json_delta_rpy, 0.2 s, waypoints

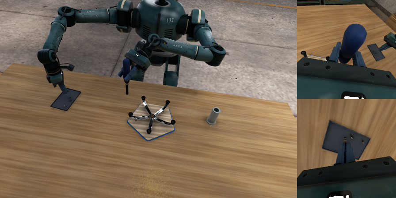R 517 -430 58, 5 18 -98, 87 47 13, 3. L 541 -102 242, 73 -50 -47, -57 -82 0, 31. Base. Camera 1185 67 808, -68 -5 -73, -15 99 6

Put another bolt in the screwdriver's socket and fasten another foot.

{"right": {"position": {"x": -0.1, "y": 40.0, "z": 13.3}, "rotation": {"roll": 12.1, "pitch": -0.3, "yaw": -6.1}, "grip": 0.00}, "left": {"position": {"x": -0.1, "y": 0.2, "z": 0.5}, "grip": 0.00}, "base": {"forward": -0.1, "left": 0.2, "turn_left": 0.0}}
